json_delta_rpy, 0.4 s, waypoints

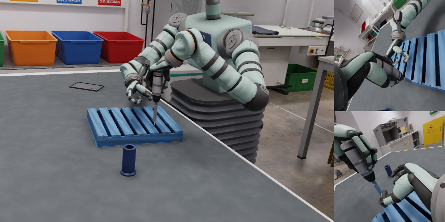R 491 265 146, -38 83 -40, 91 42 0, 28, tips 13 11 91, 13 68 92, 5 37 62. L 473 304 206, 0 -3 -100, -64 77 -2, 26, tips 13 -18 104, 21 -56 105, 6 -57 105. Base. Camera 1022 1359 567, -46 -82 -35, -88 46 9

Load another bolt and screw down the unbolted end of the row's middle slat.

{"right": {"position": {"x": -3.3, "y": -5.7, "z": 0.3}, "rotation": {"roll": 0.1, "pitch": 0.0, "yaw": 0.0}, "grip": 0.36, "thumb": {"thumb_x": -0.6, "thumb_y": -0.1, "thumb_z": 0.5}, "index": {"index_x": -0.2, "index_y": -0.1, "index_z": 0.0}, "middle": {"middle_x": 0.0, "middle_y": -0.5, "middle_z": 0.1}}, "left": {"position": {"x": -3.5, "y": -6.0, "z": -12.9}, "rotation": {"roll": 0.1, "pitch": 0.0, "yaw": 0.0}, "grip": 0.13, "thumb": {"thumb_x": 3.6, "thumb_y": -25.1, "thumb_z": -8.0}, "index": {"index_x": -2.3, "index_y": 13.0, "index_z": -4.2}, "middle": {"middle_x": -0.8, "middle_y": 12.5, "middle_z": -5.2}}}
